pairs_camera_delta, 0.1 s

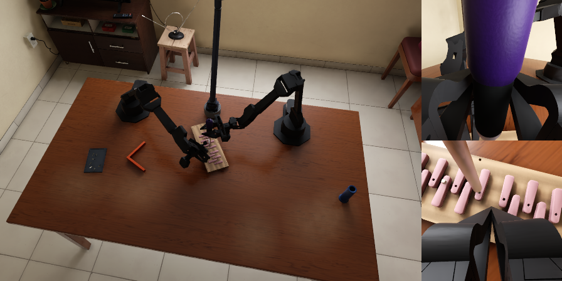R -22 62 1597, 46 15 88, 63 64 -44, 0. L -38 -45 1483, -97 22 -13, -25 -80 54, 29. Camera 1395, -1 -55 -83

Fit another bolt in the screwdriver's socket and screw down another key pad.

R: position x=+0 y=+0 z=+0 rotation rx=+0.0 ry=+0.0 rz=+0.1 | L: position x=+1 y=-1 z=-1 rotation rx=-0.1 ry=-0.5 rz=+0.3 grip=-10
